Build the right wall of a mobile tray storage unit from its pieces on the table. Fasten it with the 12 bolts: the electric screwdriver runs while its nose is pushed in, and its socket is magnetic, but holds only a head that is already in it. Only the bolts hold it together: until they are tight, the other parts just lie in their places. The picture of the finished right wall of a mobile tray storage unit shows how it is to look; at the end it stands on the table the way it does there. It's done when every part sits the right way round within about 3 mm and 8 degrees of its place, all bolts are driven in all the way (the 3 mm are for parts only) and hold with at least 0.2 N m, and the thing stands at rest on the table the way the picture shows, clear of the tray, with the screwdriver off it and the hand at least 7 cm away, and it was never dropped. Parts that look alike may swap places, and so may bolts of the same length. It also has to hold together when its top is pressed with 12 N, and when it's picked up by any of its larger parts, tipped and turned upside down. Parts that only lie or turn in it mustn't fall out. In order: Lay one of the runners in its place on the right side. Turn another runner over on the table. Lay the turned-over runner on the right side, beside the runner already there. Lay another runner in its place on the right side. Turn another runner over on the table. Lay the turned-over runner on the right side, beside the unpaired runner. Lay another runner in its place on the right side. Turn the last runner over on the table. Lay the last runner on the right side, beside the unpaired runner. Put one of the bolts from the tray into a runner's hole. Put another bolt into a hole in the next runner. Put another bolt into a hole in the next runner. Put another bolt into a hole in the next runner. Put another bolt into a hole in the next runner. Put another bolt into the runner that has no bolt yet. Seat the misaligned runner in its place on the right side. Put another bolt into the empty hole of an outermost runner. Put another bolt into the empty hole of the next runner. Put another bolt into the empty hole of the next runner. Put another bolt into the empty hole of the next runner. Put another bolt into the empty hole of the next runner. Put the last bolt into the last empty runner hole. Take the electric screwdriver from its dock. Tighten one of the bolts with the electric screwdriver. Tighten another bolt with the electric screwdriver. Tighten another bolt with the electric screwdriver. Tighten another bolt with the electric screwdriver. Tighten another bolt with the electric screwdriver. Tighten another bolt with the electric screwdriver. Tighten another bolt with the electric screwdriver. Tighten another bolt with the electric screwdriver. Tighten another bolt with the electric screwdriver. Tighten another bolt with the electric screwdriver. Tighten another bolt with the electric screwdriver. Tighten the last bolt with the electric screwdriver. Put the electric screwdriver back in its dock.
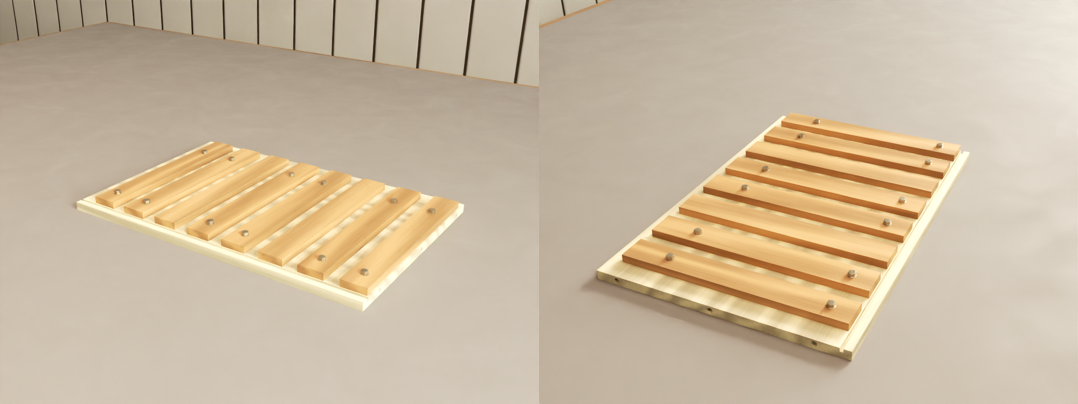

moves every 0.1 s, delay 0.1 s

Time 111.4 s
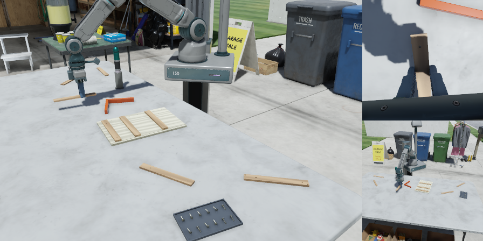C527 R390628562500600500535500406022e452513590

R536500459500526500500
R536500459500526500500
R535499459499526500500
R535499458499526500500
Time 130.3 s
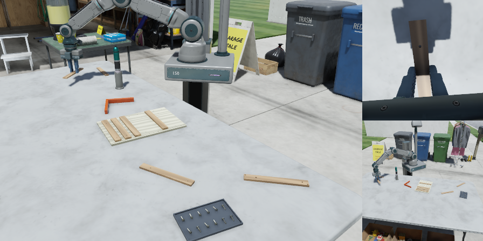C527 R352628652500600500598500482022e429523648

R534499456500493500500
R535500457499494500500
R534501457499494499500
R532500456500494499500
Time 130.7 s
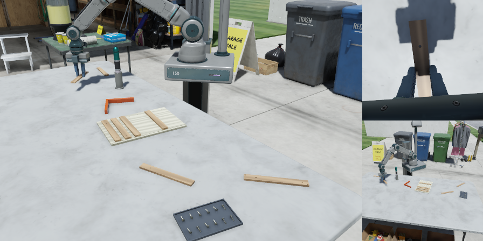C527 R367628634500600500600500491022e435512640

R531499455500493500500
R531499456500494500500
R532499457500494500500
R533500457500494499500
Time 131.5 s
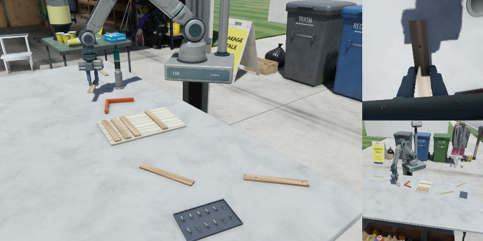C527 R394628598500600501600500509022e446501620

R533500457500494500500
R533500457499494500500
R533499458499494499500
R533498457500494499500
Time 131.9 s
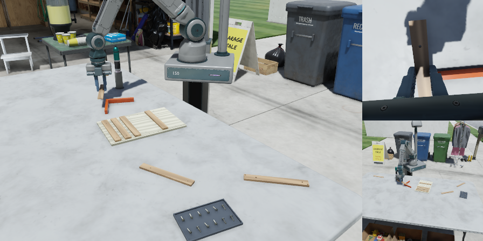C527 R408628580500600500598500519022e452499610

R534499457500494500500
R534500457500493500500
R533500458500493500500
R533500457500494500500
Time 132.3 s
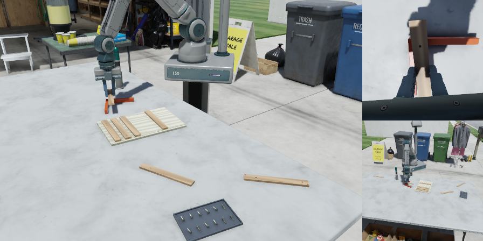C527 R422628562501600500596499528022e459498599

R533500456500494500500
R532500456500494500500
R532500456500494500500
R533499456499494500500
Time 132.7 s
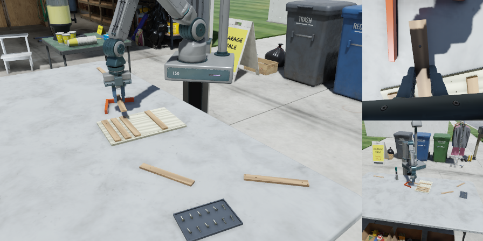C527 R436628544500600501593499536022e466500589

R534500458499494500500
R534501459500494500500
R530506463500494500500
R523515471500494500500
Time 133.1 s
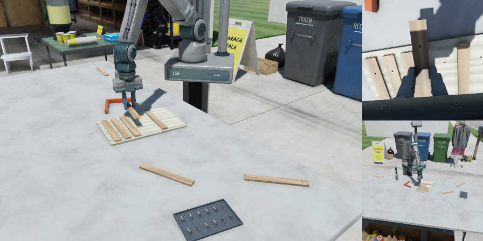C527 R450628526500600500590500544022e473504579

R513520482499496500500
R505518492
R501511498
hold
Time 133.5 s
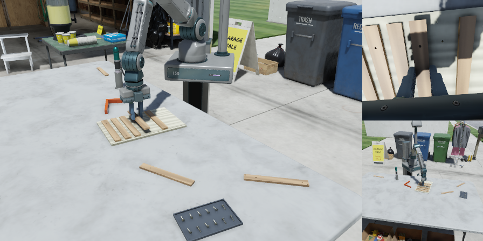C527 R455635519500600500588500548022e473509574

hold
hold
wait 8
R500501500
R500504500
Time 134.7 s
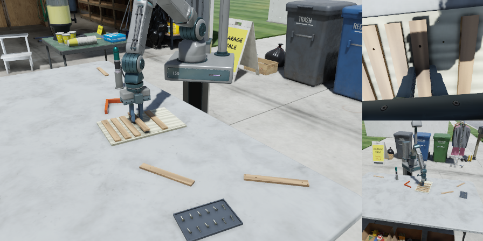C527 R455636519500600500588500548022e473510574

R500506500501499500500
R501506499
R501505499500500500500
R500505499
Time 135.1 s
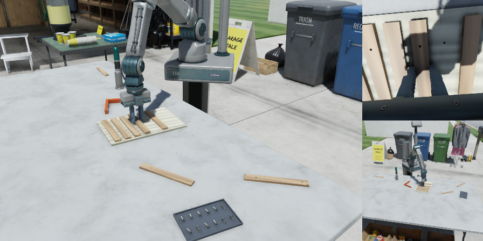C527 R455638519500600501587499549022e473511573

R500504500
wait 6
R500501500
R500500500500500500515
R500500500500500500505
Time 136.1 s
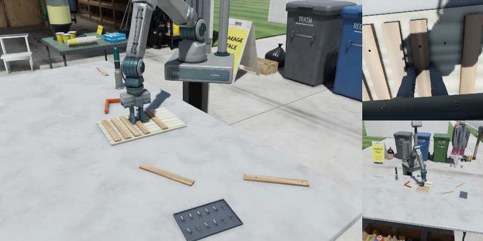C527 R455639519500600501588500548031e473512572

hold
hold
hold
hold
hold
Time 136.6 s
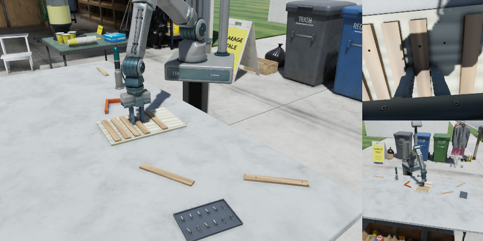C527 R455639519500600501588500548027e473512572

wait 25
R500499500
R500490502500504500500
R499480505501509500500
R497474509501517500500
R493477512502524501500
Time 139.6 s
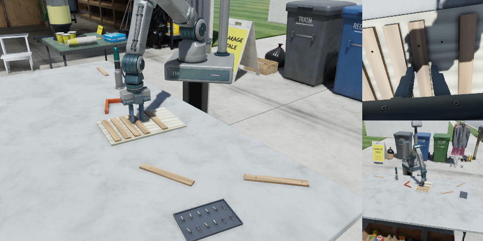C527 R455633521500600501591499541027e475507575

R486485516503528501500
R480493517503528500500
R476498519503528500500
R475499518502528500500
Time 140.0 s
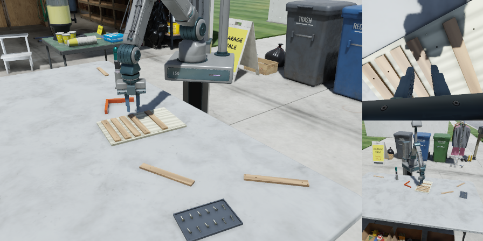C527 R448628527501600505600499502027e476504577

R475500518502528500500
R474500518503529499500
R474499517503529499500
R476498516502528499500
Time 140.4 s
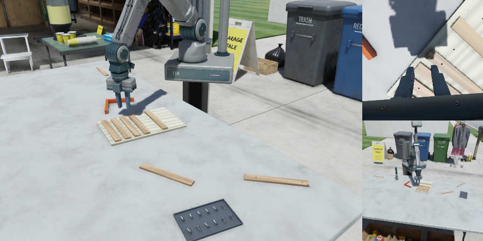C527 R437628535504600507592499461027e472505578

R475499515502528499500
R473500515502528498500
R474500515502528498500
R475499516502528498500
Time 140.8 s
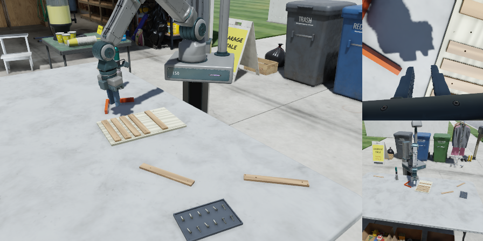C527 R427627541509599508569499428027e467508580

R475500517501528498500
R474501517501528498500
R474500517501528498500
R477499518501528497500
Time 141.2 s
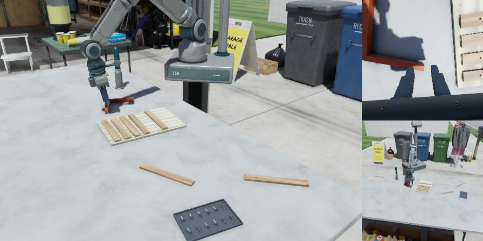C527 R416627548515599505534499406027e461511582

R477500519500528498500
R477501521500528498500
R478501522500529498500
R480500524499529497500
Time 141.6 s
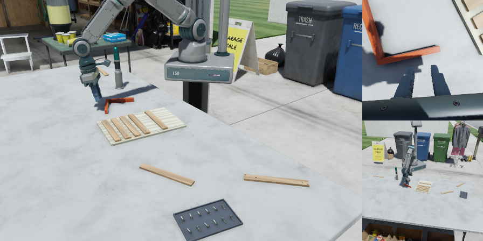C527 R407627556519598498493500400027e455513586

R482500526499528497500
R484499527499528498500
R485499528499528498500
R485498530499528498500
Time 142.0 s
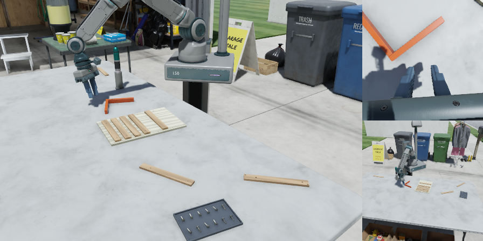C527 R399627567520597489453499412027e451512593

R484499531498528498500
R483499530498528498500
R484500530498528498500
R485500529498528499500
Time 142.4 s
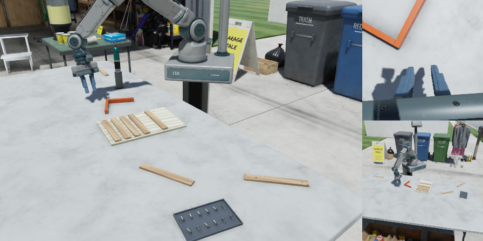C527 R392627579516596479422500438027e447511600

R485500530498529499500
R484500531498529499500
R485500532498528499500
R485500532498528500500
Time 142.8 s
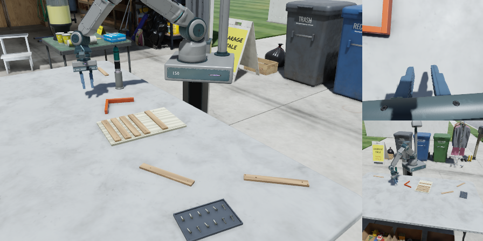C527 R386627592508595471403500475027e444509607

R486499532497528500500
R487499532497528500500
R489499532498528501500
R491499532498528501504
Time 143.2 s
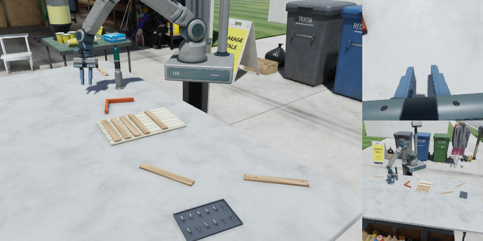C527 R380627605495594467401500516027e443508613

R492499533498528501500
R493500534498528501500
R496500533498528502500
R499500534498529502500
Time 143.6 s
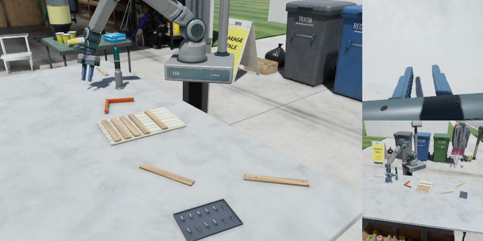C527 R377627619480593469416500554031e443505619

R502500534498529502500
R503501533498528502500
R504500533499528502500
R505500534499528502505
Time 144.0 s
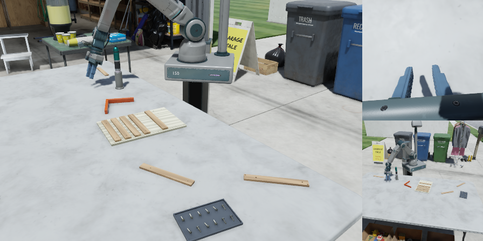C527 R377627633466591478445500583031e444502624

R506500534499528502500
R507500534500528502500
R507499534500528502500
R507499535500529503500
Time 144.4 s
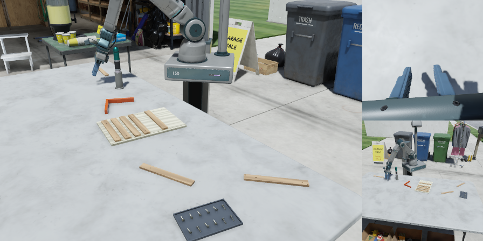C527 R380627647457590492482500598036e446500627

R507499535500529503500
R507500533501528502500
R507499533501528502504
R509500534501528502503
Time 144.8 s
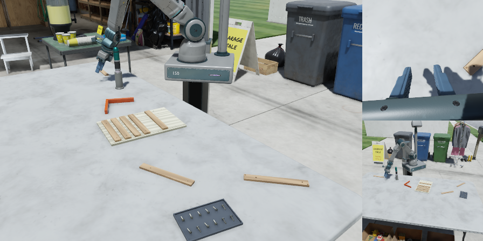C527 R382627662455588511524500597038e446500625

R509500534502528502500
R507500533502528502500
R505503530502529502500
R504508528502529502500
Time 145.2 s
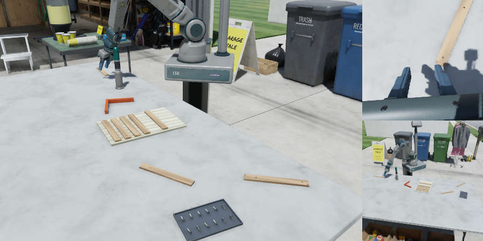C527 R386627676461587530561500579039e443503623

R501514521502526502500
R499518515502522501500
R499517508502514501500
R499513502501507500500
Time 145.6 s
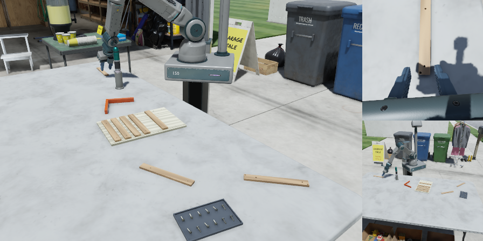C527 R386633684472585544585500553039e437512621

R500506499
R500502500
hold
hold
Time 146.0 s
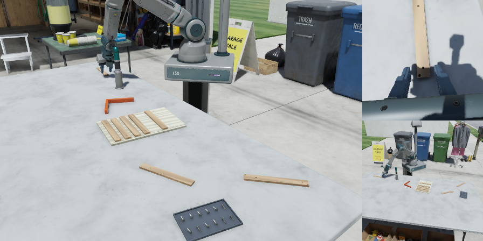C527 R386635685474585546586499550039e436513620

hold
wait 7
R500503500
R501507501
R501510501
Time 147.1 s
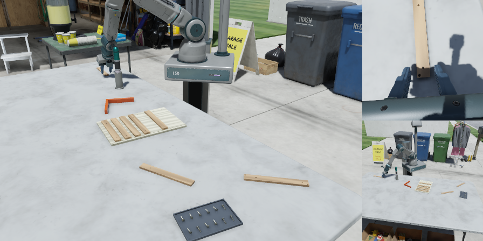C527 R386637685474585546586499551039e436515620

R500509500
R500505499
hold
R500500500
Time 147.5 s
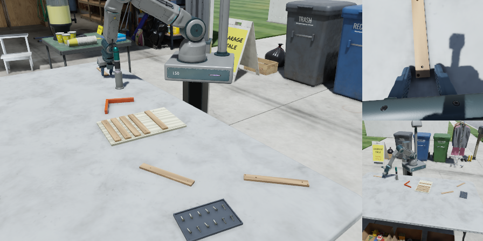C527 R386639685474585546586499550039e435517619

R500500500500500500495
hold
R500500500500500500495
hold
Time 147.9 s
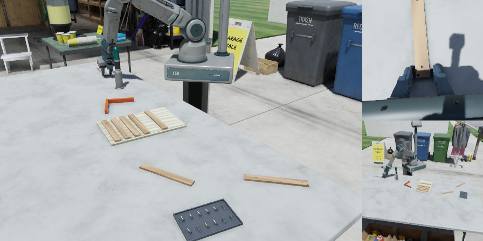C527 R386639685474585546586499550029e435517619

R500500500500500500495
hold
R500500500500500500495
hold
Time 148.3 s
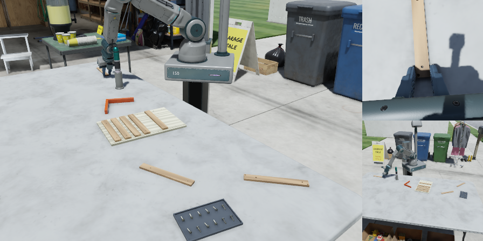C527 R386639685474585546586499550023e434517619

hold
hold
R500500500500500501495
hold
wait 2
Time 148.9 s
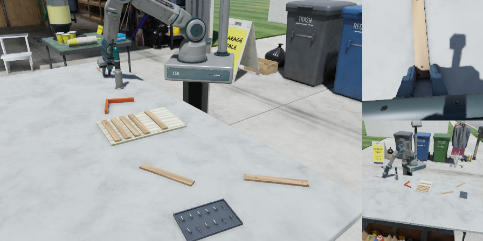C527 R386639685473585546586500550023e434518618

hold
R501497500499501498500
R500488500494504496500
R498475501490506495500
R496463502486507494500
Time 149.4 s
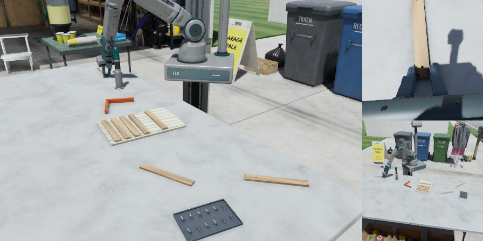C527 R386635685479589541589499546023e438508633

R495458500484508492500
R494457499480510491500
R492459498477511491500e527492567
R490461498475512492500e522503563
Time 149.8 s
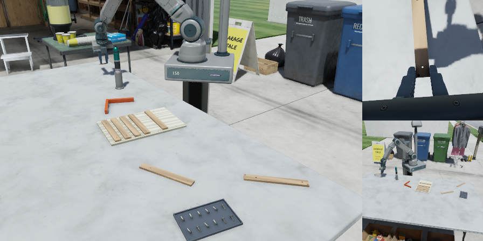C527 R383618684495598518594499534023e450499663

R489464498475512493500e516512557
R488468498474512494500e511521555
R486472497474512495500e509530556
R485474498474512496500e508537555
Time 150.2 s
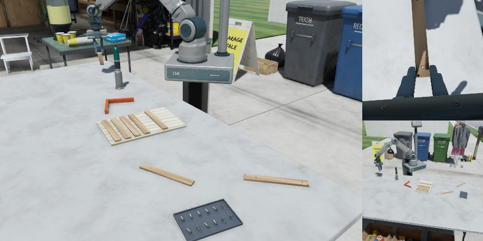C527 R378604683504598483598499518023e455506686

R484476497474512497500e506542550
R483479496473512498500e505547545
R482481496473513499500e503550539
R480484497473513500500
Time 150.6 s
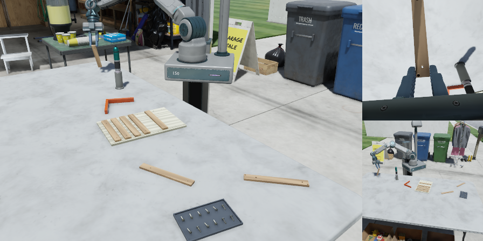C527 R371594682501586448600499501023e457524704

R479487496474512502500
R477493495474512503500
R477498495474513504500
R476506495474513505500
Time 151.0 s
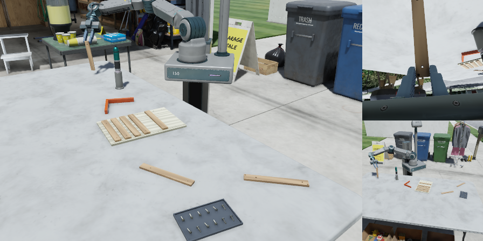C527 R362591680487561422599500483023e457545713

R476513495475512506500
R481519502478511506500e504564507
R489521512483509505500e506559504
R499517521490505503500e506545502
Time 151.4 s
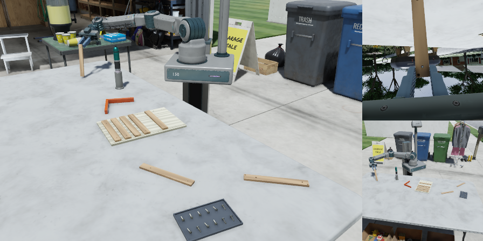C527 R355598681471533410595500469023e459571717

R506513527496502501500e504528499
R510515530502501499500e503519499
R510517531507500498500e501509498
R512521532514500495500e500499500
